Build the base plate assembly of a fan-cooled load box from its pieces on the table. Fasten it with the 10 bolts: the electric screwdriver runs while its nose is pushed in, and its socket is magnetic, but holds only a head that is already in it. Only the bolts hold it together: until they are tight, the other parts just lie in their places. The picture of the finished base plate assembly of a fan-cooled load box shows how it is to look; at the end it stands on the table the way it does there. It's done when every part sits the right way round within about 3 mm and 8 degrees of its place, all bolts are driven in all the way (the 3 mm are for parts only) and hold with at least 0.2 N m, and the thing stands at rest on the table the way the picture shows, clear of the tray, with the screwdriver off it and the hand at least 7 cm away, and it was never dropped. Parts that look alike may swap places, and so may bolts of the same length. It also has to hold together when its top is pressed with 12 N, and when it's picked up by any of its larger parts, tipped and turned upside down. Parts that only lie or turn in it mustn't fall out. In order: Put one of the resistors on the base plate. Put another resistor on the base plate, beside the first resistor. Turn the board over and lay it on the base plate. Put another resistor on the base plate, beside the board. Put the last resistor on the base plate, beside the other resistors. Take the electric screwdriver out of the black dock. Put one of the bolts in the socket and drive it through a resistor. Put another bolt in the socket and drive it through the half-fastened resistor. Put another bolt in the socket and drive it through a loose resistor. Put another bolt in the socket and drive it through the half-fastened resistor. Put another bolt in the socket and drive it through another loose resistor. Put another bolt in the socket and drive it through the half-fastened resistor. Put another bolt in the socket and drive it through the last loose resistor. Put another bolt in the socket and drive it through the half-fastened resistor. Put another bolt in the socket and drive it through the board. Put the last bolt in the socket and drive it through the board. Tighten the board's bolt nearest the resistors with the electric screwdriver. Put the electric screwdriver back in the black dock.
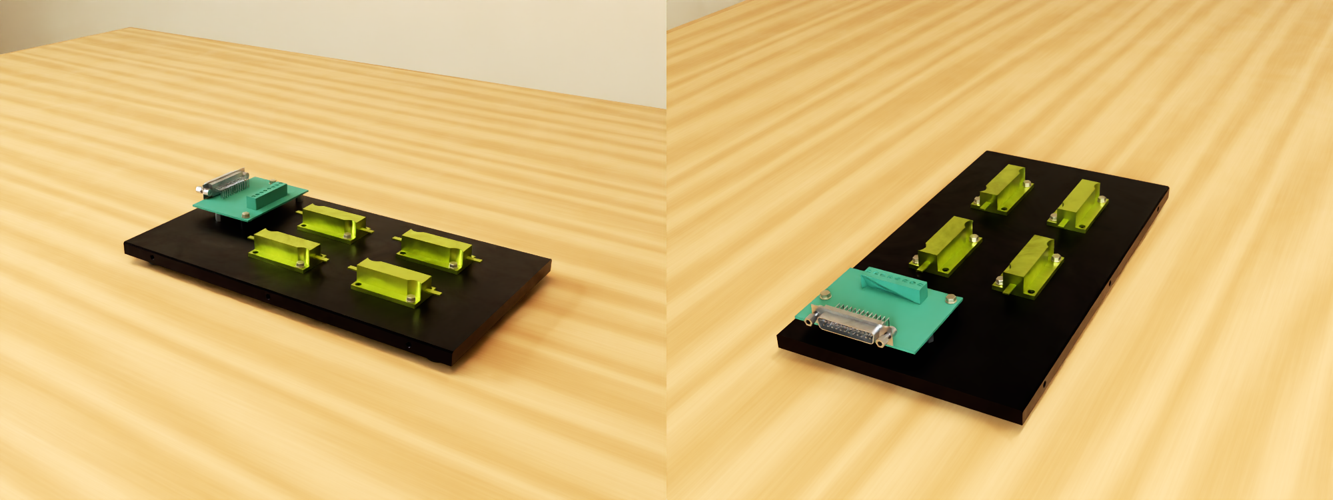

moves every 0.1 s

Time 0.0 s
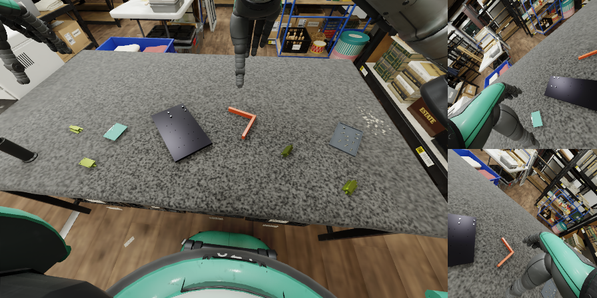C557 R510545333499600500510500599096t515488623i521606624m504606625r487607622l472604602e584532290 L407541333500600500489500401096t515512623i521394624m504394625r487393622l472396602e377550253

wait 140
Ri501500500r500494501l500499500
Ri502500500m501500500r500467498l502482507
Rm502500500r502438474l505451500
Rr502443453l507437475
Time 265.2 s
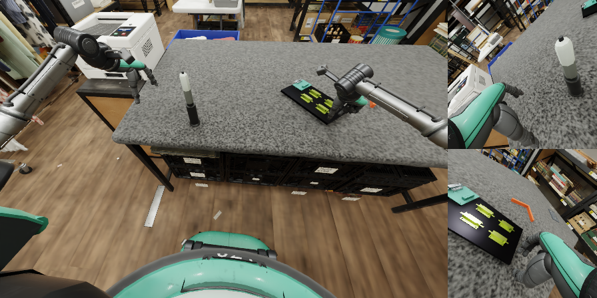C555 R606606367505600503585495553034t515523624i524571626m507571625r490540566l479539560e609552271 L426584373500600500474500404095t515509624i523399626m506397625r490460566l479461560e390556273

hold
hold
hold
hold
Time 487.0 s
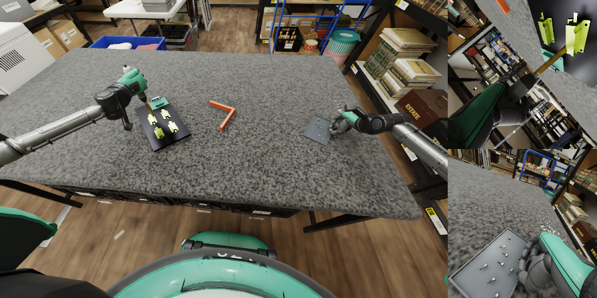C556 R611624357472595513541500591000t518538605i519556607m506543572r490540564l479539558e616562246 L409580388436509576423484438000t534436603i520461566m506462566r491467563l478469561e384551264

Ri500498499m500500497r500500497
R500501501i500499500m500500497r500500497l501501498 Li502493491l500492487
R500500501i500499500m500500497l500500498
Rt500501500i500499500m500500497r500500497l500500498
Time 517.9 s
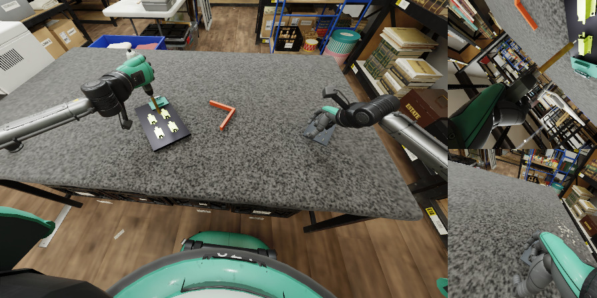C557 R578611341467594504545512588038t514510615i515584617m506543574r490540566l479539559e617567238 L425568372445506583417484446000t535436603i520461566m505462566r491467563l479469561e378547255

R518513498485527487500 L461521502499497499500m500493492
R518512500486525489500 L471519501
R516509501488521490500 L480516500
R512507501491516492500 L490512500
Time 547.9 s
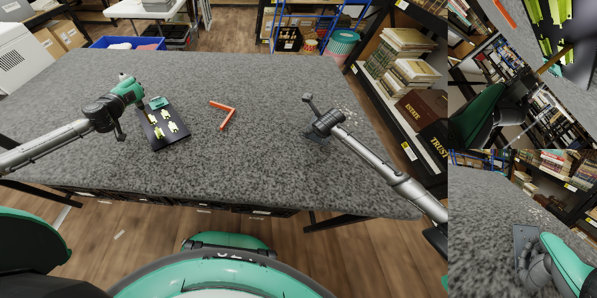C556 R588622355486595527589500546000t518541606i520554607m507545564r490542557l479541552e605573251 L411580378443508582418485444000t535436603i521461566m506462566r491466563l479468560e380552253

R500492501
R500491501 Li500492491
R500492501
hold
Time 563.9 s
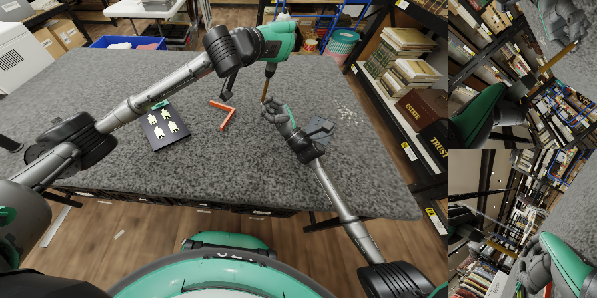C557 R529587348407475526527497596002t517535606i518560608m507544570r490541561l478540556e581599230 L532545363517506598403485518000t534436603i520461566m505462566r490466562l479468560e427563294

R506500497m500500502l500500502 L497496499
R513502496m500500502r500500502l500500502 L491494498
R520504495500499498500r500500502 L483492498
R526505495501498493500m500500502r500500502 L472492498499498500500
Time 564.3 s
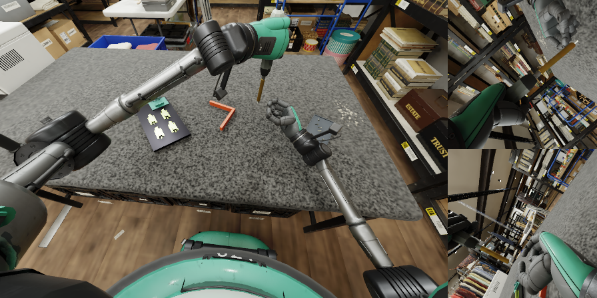C557 R535589346406476525527497596003t517534606i518560608m507544572r490541564l478540559e583598228 L528543362517506598403485518000t534436603i520461566m505462566r490466562l479468560e424562293

R530506495501497487500l501499501 L460493500499494500500l499493489
R532507496501496481500m500500502r500499502e539478502 L452497501499490500500
R531507497500494475500 L448502501500487500500
R529507498500493471500t500498500i500502500 L446505499500484500500
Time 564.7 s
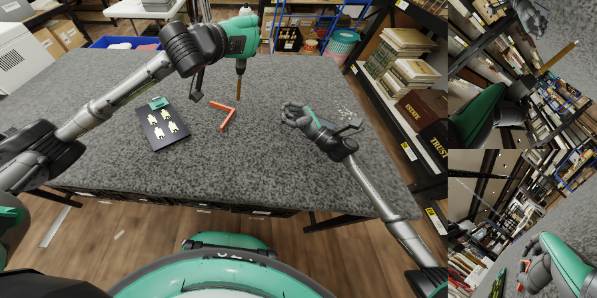C557 R547593345402504519518489598003t518534606i518560608m507544574r490540566l479539559e597591229 L508543363503506600401485504000t534436603i520461566m505462566r490466562l478468560e412563288

R526507500500493469500 L446507498499481500500m501493492
R525507501501493468500t500495500i499505500 L448506498499480500500
R525507501501493469500t500493502i499506500 L449508500500480500500l500493489
R525508501501493470500t500495501i499504500 L449510501500480499500m500493492
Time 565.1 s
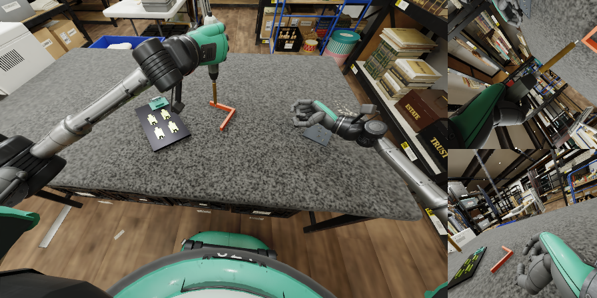C557 R558598345411544510503484599012t517528607i517566608m507544574r490540566l479539559e611577233 L486546362478506597403485479000t534436603i520461566m506462566r490466562l478468560e403565280

R523508500500494470500t499492500i499508500 L446513501500479499500
R521508500499496472500t500496499i500504500 L445515501499480500500
R519508500497500475500t499492500i499508500 L446517501499480500500r500492492
R518508500494506480500t500497500i500502500 L448519501500480500500e484499482
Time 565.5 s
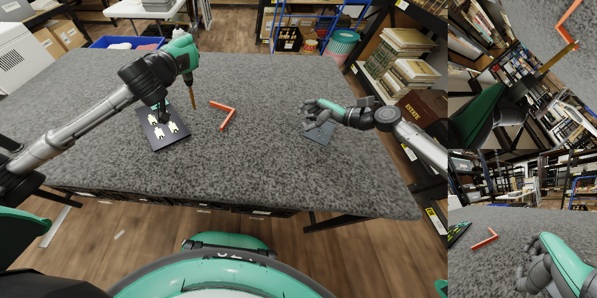C557 R567603345433574506494487599022t517521607i517573608m507544574r490540566l479539559e618566236 L464552362453506588412486454000t534436603i520461566m506462566r491466562l479468560e396566272

R518508499491513484500t498493501i499507500 L448521502500480500500
R518508497489520488500t498490508i498510508 L447522502500481500500m499493492
R516508496488525492500i498510509 L448523501500482499500r499493491
R516507497487529494500 L449523500500484499500
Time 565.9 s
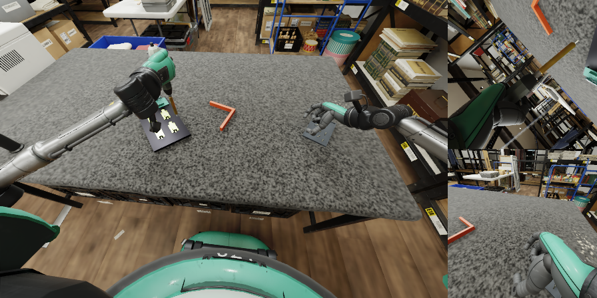C557 R574607344447584510522502598037t515511614i515584616m507544574r490540566l479539559e622558235 L443562362433506574426486434000t534436603i520461566m505462566r491466563l479468560e390565264

R516506500487531495500t499497503 L451524501499486500500
R517506502487532495500 L454524501499489500500
R517506502487531495500t500499501 L459526500499493500500
R516507501486531495500t501500500 L467524499
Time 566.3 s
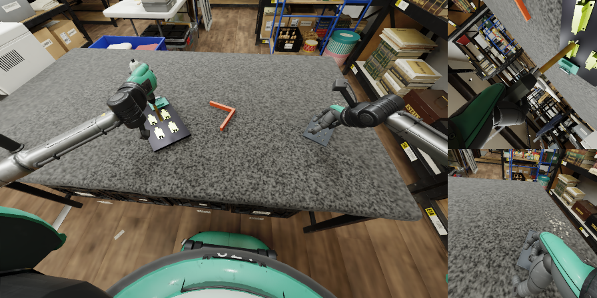C557 R582610345459590515561515578040t514509616i515584617m507544574r490540566l479539559e620560238 L424572362424506565435486425000t534436603i520461566m505462566r491466562l479468560e385562257

R516507500486531495500 L476522499500499499500
R515508500486531495500e485510527 L486517500
R516509501485531494500 L494511500
R516509501485531495500 L499506499
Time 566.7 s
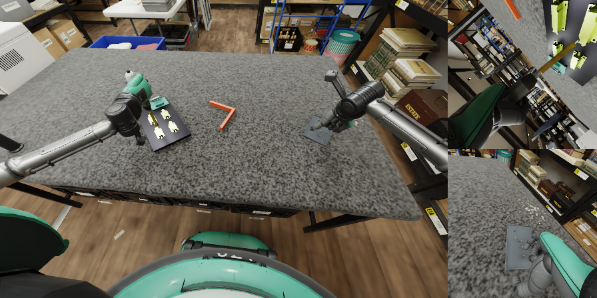C557 R589613345471595513589521541040t515509616i515584617m507544574r490540566l479539559e615564248 L419578362424506565435486425000t534436603i520461566m505462566r491466562l479468560e383560253

R516509500485531495500 L501502499
R515509499486529495500
R513509499488525496500 Lm500493493
R510508499490520497500
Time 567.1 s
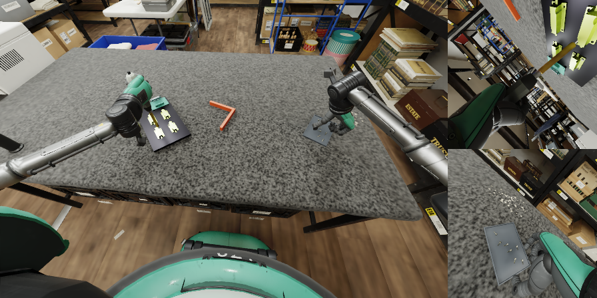C557 R596616345480598505598519502040t515509616i515584617m507544574r490540566l479539559e606567259 L419579362424506564435486425000t534436603i520461566m505462566r491466562l479468560e383561253

R507505500493515498500
R503502500496509498500
R501500499498504499500
R500500499
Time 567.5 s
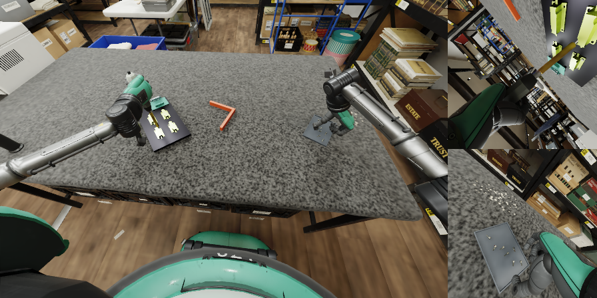C557 R597617345483599502598517490040t515509616i515584617m507544574r490540566l479539559e602567263 L419579362424506565435486425000t534436603i520461566m505462566r491466562l479468560e383561253

hold
R500500500
hold
hold
Ll500492488
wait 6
L501500499
L501501499
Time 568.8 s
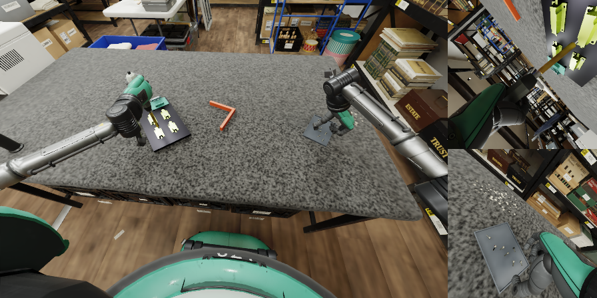C557 R597617345483598502598517490040t515509616i515584617m507544574r490540566l479539559e602567263 L419579362424506565435486425000t534436603i520461566m505462566r491466562l479468560e383561253

L501502499l500493489
L501502499m501493492
L501502499r499493490
L501502500
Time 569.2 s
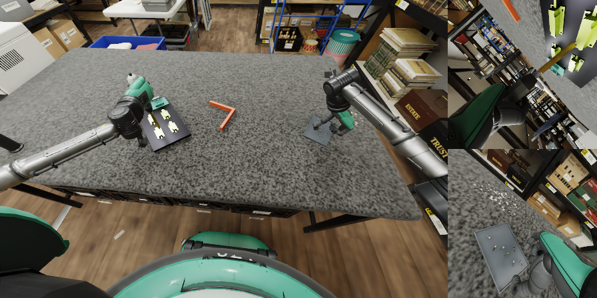C557 R597617345483598502598517490040t515509616i515584617m507544574r490540566l479539559e602567263 L420580362424506565435486425000t534436603i520461566m506462566r491466562l479468560e383561253

L501502500
L501502499m500493492r499493491
L500502499
L500503499
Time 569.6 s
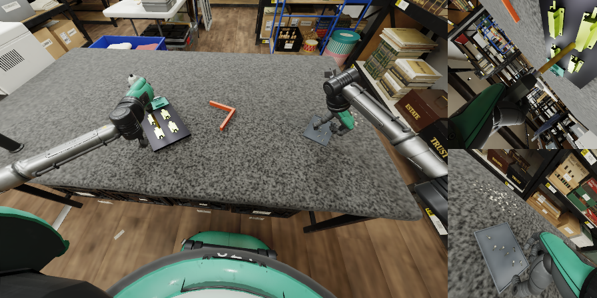C557 R597617345483598502598517490040t515509616i515584617m507544574r490540566l479539559e602567264 L420580362424506565435486425000t534436603i520461566m506462566r490466562l479468560e383562253

Lm499493493l499493489
hold
Li502492492
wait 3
L500501500
L499500500i501492492l500493489
hold
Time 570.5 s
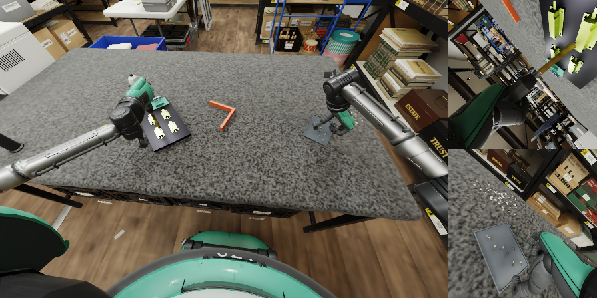C557 R597617345483598502598517490040t515509616i515584617m507544574r490540566l479539559e602567264 L420580362424507564435486425000t535436603i521461566m505462566r490466562l478468560e383562253

L499500499
L500500499i500492492
hold
L501500500m500493492
L501499501
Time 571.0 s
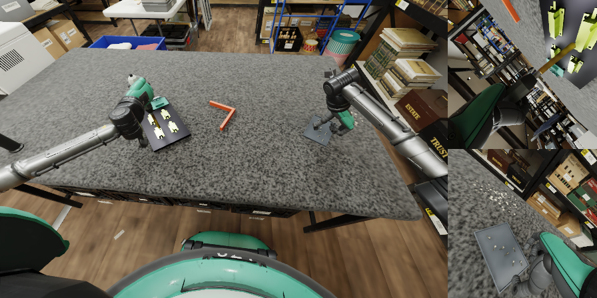C557 R597617345483598502598517490040t515509616i515584617m507544574r490540566l479539559e602567264 L420580362424507564435486425000t534436603i520461566m505462566r490466562l478468560e383562253

hold
L499500501r500493492
hold
L498499500
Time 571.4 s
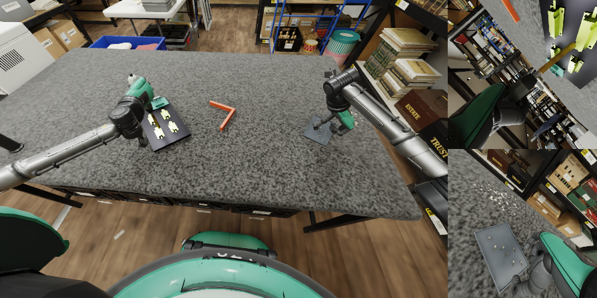C557 R597617345483598502598517490040t515509616i515584617m507544574r490540566l479539559e602567264 L420580362424507564435486425000t534436603i520461566m505462566r491466562l478468560e383562253

L498500499
L499500498
L501500498m501493493
L502500498l501492489
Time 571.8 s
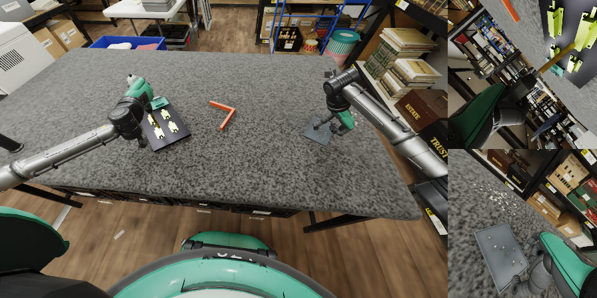C557 R597617345483598502598517490040t515509616i515584617m507544574r490540566l479539559e602567264 L420580362424507564435486425000t534436603i520461566m506462566r491466562l478468560e383562253

L502500500i501492491
L501500501
L500500501
Ll500493489
Lm499493492
Ll499493489
hold
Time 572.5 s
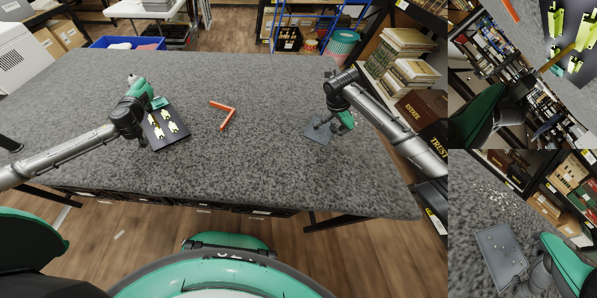C557 R597617345483598502598517490040t515509616i515584617m507544574r490540566l479539559e602567264 L420580362424507565435486425000t534436603i520461566m505462566r491466562l478468560e383562253

Lr499493491e508520491
hold
L499499500i502492492
L499499501
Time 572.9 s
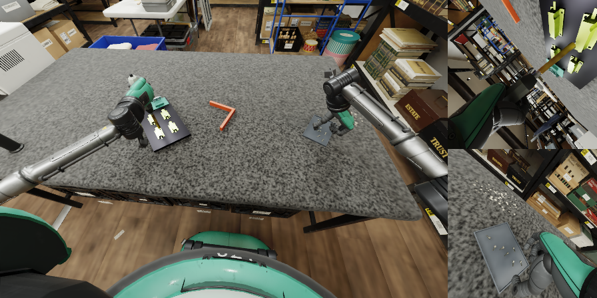C557 R597617345483598502598517490040t515509616i515584617m507544574r490540566l479539559e602567264 L420581362424507565435486425000t534436603i520461566m505462566r491466562l478468560e385567251

hold
Lm500493493
L499499499i501492492
L500499499
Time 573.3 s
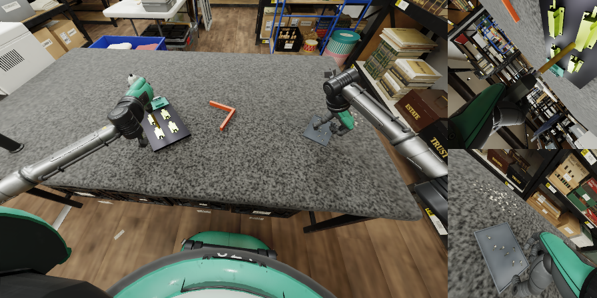C557 R597617345483598502598517490040t515509616i515584617m507544574r490540566l479539559e602567264 L420580362424507564435486425000t535436603i521461566m505462566r491466562l478468560e385567251

L501500499
hold
L502500500i500492492l500493489
L501500501
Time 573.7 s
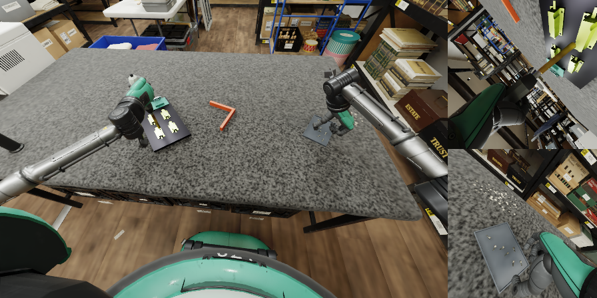C557 R597617345483598502598517490040t515509616i515584617m507544574r490540566l479539559e602567264 L420581362424506565435486425000t535436603i520461566m505462566r491466562l478468560e385567251

L500500502
L498499502
L498499500
L498500498r499493492
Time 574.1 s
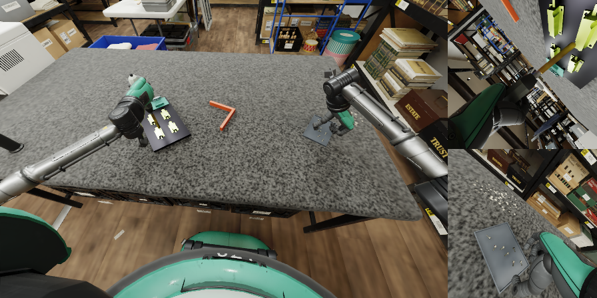C557 R597617345483598502598517490040t515509616i515584617m507544574r490540566l479539559e602567263 L420581363424506564435486425000t534436603i520461566m505462566r491466562l478468560e385567251

L499501497
L500501497
L501501499
L501501501
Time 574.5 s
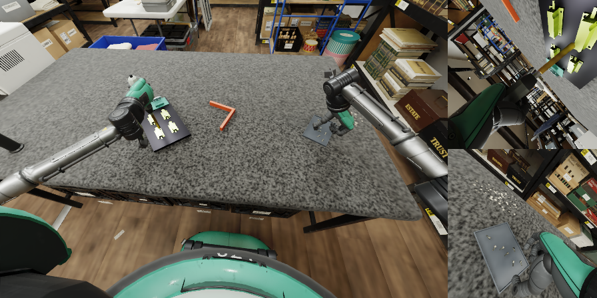C557 R597617345483598502598517490040t515509616i515584617m507544574r490540566l479539559e602567264 L420581362424506564435487425000t534436603i520461566m505462566r490466562l478468560e385567251

Li501492491
hold
hold
hold
Lm500493492e512523490
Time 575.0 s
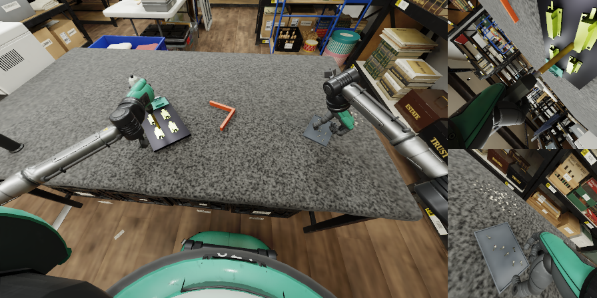C557 R597617345483598502598517490040t515509616i515584617m507544574r490540566l479539559e602567263 L420581362424506564435486425000t534436603i520461566m505462566r490466562l478468560e385567251

hold
hold
L500497499
L501500498r500493491
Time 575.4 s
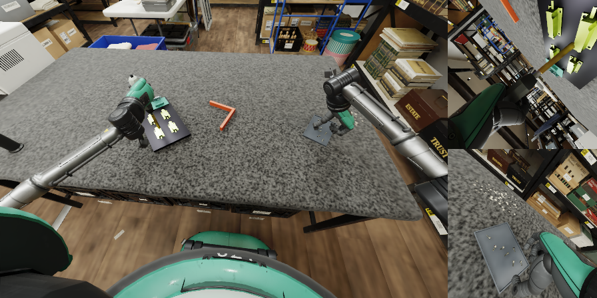C557 R597617345483598502598517490040t515509616i515584617m507544574r490540566l479539559e602567263 L420581362424506565435486425000t534436603i520461566m505462566r490466562l478468560e388573248

hold
L500502500
L499502501
L499502501
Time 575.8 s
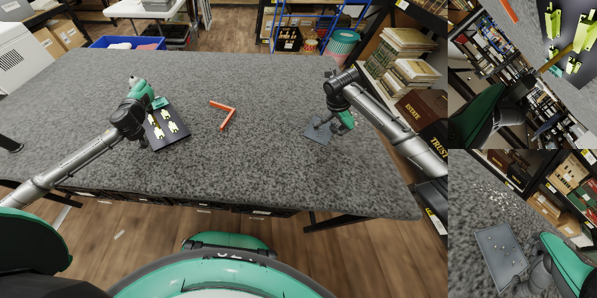C557 R597617345483598502598517490040t515509616i515584617m507544574r490540566l479539559e602567263 L420582362424506564435486425000t534436603i520461566m505462566r491466562l478468560e389573248

L499502501i502492492
L499503500
hold
L499504500
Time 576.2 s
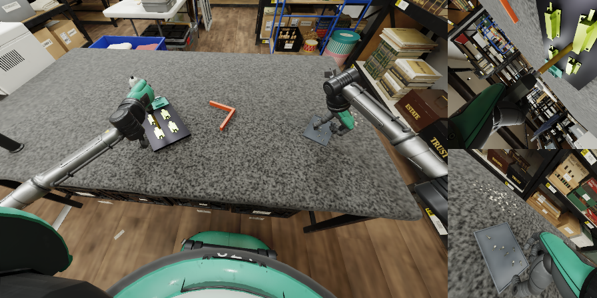C557 R597617345483598502598517490040t515509616i515584617m507544574r490540566l479539559e602567264 L419582363424507565435487425000t535436603i521461566m505462566r491466562l478468560e388574248

hold
L499503500i501492492r499493491
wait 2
Li500492492
hold
L500503499
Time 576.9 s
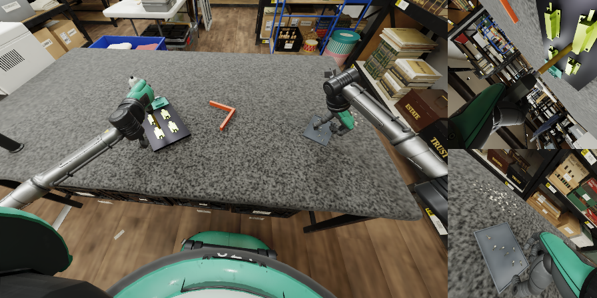C557 R597617345483598502598517490040t515509616i515584617m507544574r490540566l479539559e602567264 L419583363424507565435487425000t534436603i520461566m505462566r491466562l478468560e388573248

L500504499m500493493
hold
L499504500r499493492
hold
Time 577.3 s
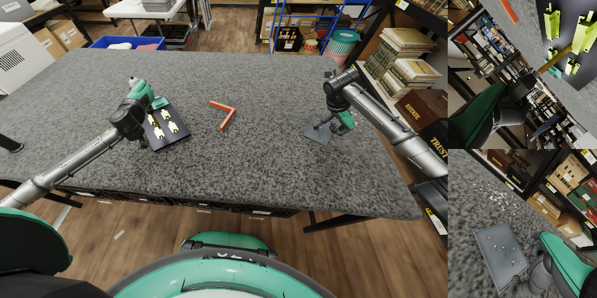C557 R597617345483598502598517490040t515509616i515584617m507544574r490540566l479539559e602567264 L419583363424507565435487425000t534436603i520461566m505462566r490466562l478468560e388574248

hold
hold
L500504500
hold
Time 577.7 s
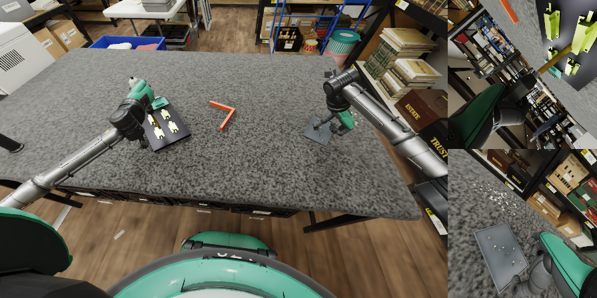C557 R597617345483598502598517490040t515509616i515584617m507544574r490540566l479539559e602567264 L419583363424508564435487425000t534436603i520461566m505462566r490466562l478468560e388574248

L500505500
hold
L499505499i501492491
hold
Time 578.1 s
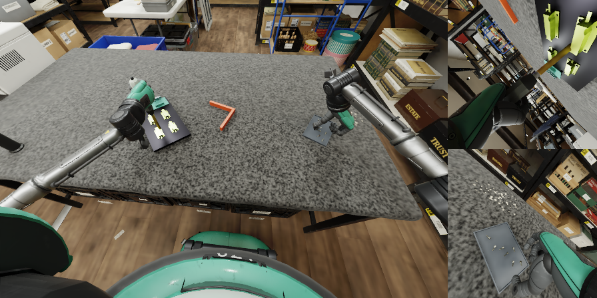C556 R598613348483598502598517490040t515509616i515584617m507544574r490540566l479539559e602562267 L420579367424508565435487425000t534436603i520461566m505462566r490466562l478468560e389569252

L500505500
L500505500
Li502492492
hold
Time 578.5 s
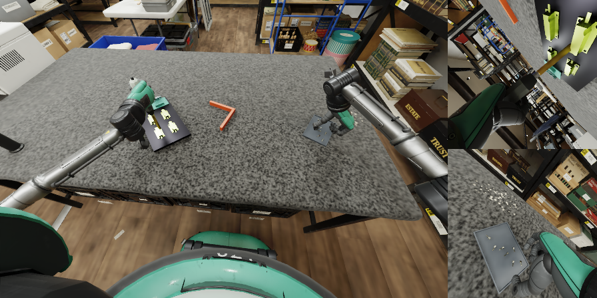C556 R598613348483598502598517490040t515509616i515584617m507544574r490540566l479539559e602562267 L420579367424507565435487425000t534436603i520461566m505462566r490466562l478468560e389569252

L500505500
Lr500493491
hold
L499505499
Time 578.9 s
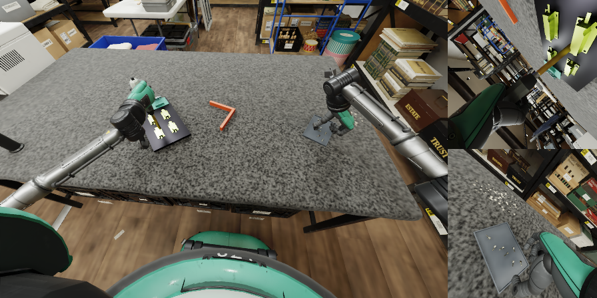C556 R598613348483598502598517490040t515509616i515584617m507544574r490540566l479539559e602562267 L420579367424507565435487425000t535436603i521461566m505462566r491466562l478468560e389570252

Li501492492
hold
L500506500
Li500492492
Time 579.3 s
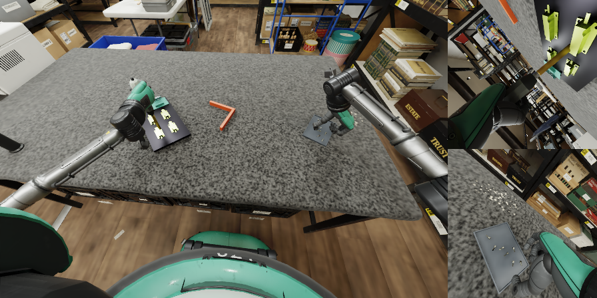C556 R598613348483598502598517490040t515509616i515584617m507544574r490540566l479539559e602562267 L420579367424508565435487425000t535436603i521461566m505462566r491466562l478468560e389570252

hold
hold
Lr499493492
hold
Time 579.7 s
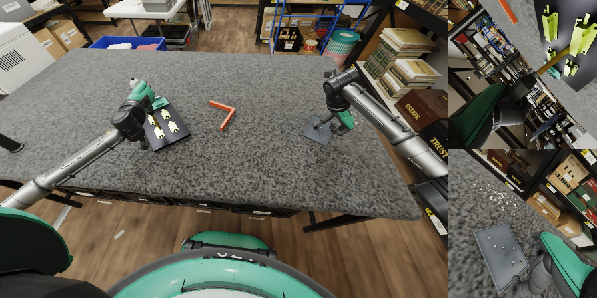C556 R598613348483598502598517490040t515509616i515584617m507544574r490540566l479539559e602562267 L420580367424508565435487425000t534436603i520461566m505462566r491466562l478468560e389570252

hold
L500506500
hold
hold
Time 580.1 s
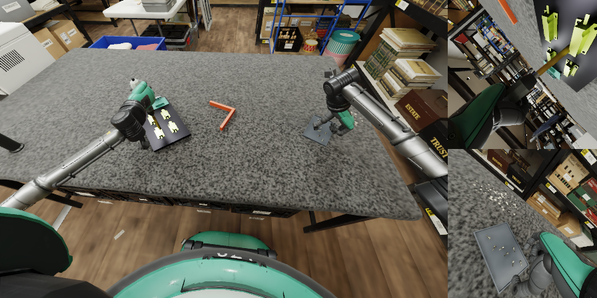C556 R598613348483598502598517490040t515509616i515584617m507544574r490540566l479539559e602562267 L420580367424508565435487425000t534436603i520461566m505462566r490466562l478468560e389570252

Li501492491
hold
hold
hold
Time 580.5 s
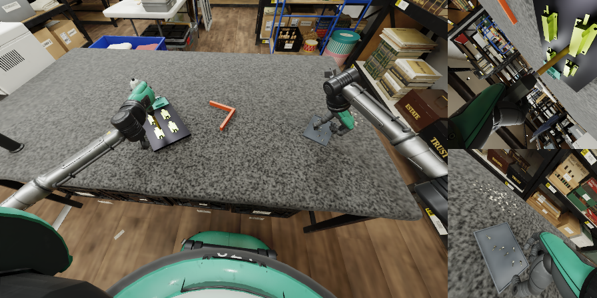C556 R598613348483598502598517490040t515509616i515584617m507544574r490540566l479539559e602562267 L420580367424508565435487425000t534436603i520461566m505462566r490466562l478468560e389570252

hold
L499506499i502492492
hold
Ll500492489
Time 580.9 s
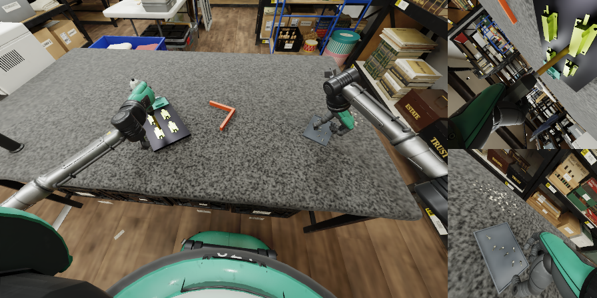C556 R598613348483598502598517490040t515509616i515584617m507544574r490540566l479539559e602562267 L420580367424508564435487425000t535436603i521461566m505462566r490466562l478468560e389570252

hold
hold
hold
Li501492492
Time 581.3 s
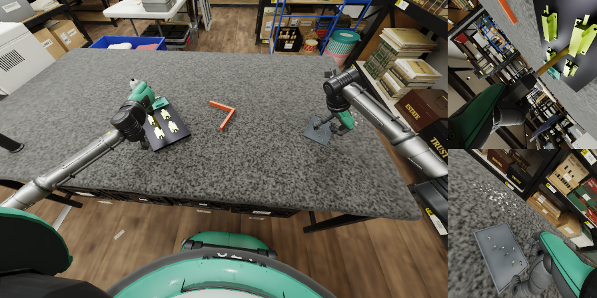C556 R598613348483598502598517490040t515509616i515584617m507544574r490540566l479539559e602562267 L420580367424508565435487425000t535436603i521461566m505462566r490466562l478468560e389570252

hold
hold
Lr500492492
hold
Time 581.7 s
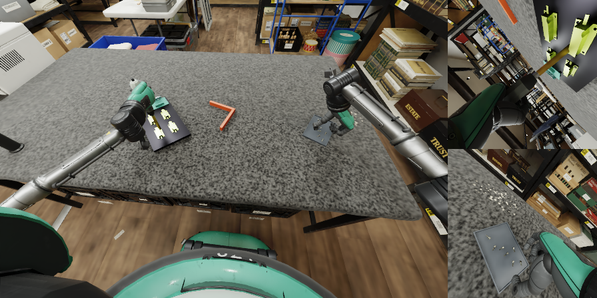C556 R598613348483598502598517490040t515509616i515584617m507544574r490540566l479539559e602562267 L420580367424508565435487425000t535436603i521461566m505462566r491466562l478468560e389570252

Li500492492
hold
hold
hold
